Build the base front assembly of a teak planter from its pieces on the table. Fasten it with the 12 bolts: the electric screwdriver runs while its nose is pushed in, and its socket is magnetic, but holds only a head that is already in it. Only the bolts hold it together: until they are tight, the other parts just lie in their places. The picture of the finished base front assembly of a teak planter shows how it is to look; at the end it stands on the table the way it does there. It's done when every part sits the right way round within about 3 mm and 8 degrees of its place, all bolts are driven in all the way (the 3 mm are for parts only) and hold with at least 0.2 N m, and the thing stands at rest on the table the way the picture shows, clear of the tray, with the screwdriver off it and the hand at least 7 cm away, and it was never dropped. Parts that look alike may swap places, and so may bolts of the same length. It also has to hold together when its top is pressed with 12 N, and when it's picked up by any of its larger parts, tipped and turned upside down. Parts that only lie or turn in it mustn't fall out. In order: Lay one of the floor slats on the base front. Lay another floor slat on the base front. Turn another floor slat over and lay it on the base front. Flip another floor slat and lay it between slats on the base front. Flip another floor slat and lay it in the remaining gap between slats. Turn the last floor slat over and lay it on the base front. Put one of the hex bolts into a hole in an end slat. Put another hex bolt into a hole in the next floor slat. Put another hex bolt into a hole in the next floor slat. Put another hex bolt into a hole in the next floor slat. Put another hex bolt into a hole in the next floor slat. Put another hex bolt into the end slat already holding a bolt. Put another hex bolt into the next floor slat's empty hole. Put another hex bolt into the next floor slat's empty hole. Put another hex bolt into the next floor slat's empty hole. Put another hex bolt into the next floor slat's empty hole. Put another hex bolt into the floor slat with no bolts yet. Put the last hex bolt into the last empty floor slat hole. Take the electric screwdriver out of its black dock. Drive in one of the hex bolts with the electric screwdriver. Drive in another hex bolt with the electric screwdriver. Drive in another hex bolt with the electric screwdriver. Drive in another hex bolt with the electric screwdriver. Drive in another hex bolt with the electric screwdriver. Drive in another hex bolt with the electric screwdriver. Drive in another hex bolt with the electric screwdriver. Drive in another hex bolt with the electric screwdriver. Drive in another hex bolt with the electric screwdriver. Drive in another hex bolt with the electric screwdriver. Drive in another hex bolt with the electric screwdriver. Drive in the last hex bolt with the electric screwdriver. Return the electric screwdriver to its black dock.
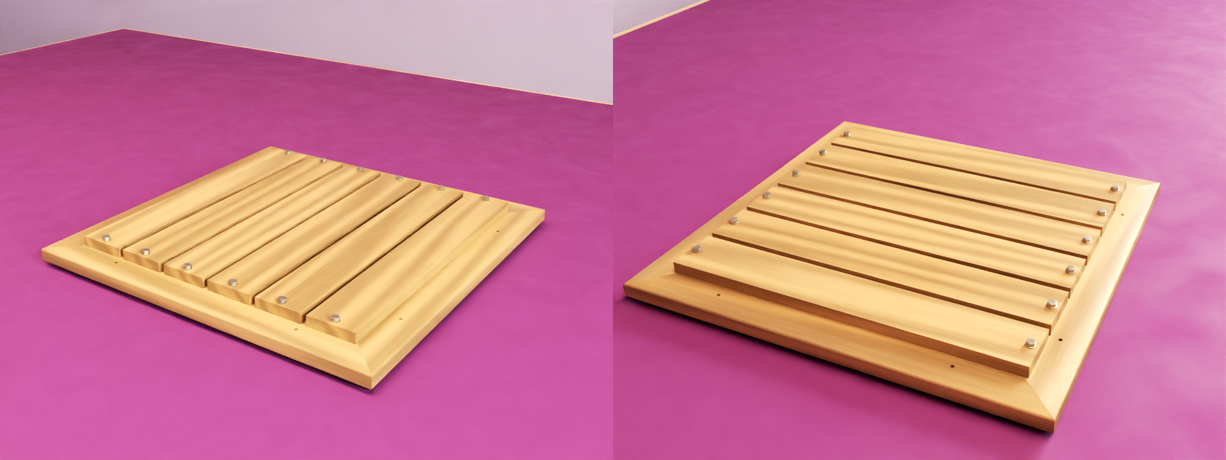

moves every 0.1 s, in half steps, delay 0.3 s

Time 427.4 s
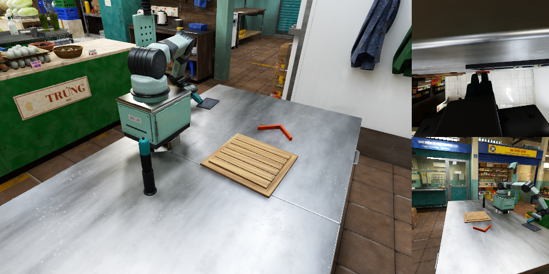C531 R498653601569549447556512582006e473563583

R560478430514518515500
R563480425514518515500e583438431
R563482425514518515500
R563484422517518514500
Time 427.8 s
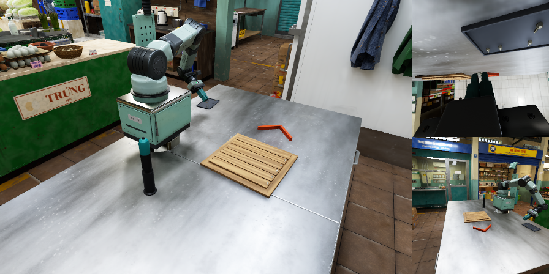C531 R507645591557560444564511576006e486548576

R557486420517518514500
R552486419515518513500
R548488419516518512500
R541492414518518513500
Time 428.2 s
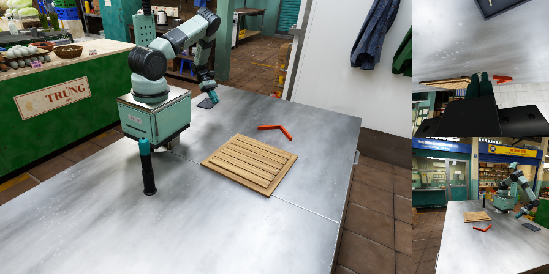C531 R521641574542573445572510568006e503535560

R535492412518518513500
R532492410519518511500e531460397
R526494408520518509500
R519496408519518511500
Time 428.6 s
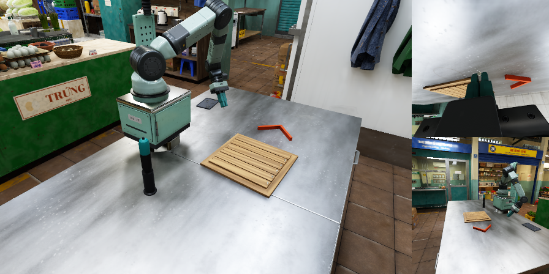C531 R530639558529581450579509560006e513524541

R514498407520518509500
R512500408520518509500
R503500402523518509500
R496502399523518509500
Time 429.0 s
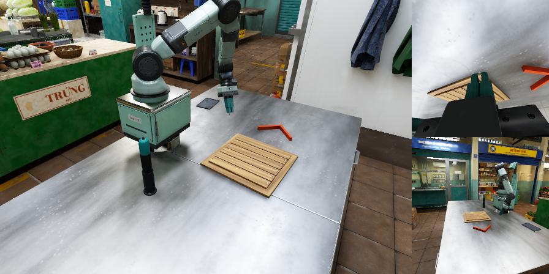C531 R536638535514591461587508549006e519516519

R490502397521520508500
R487500398523520506500
R482498404524518505500
R475498401525520506500
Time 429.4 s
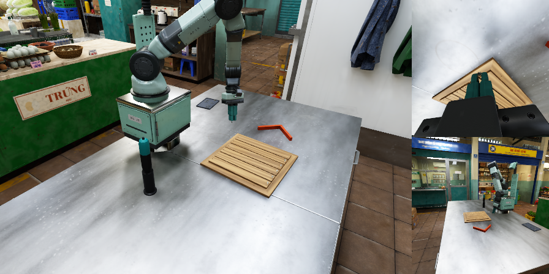C531 R536638513503597476593506537006e518510497

R468498406524518505500
R463498407524518505500e437502372
R459500409525520503500
R452504412526520501500
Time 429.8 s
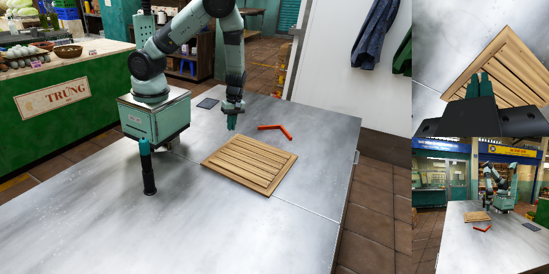C531 R531638491497600494597505524006e511506473

R447510416526520501500
R443516421526520501500
R450518433524518500500
R456518444521516498500
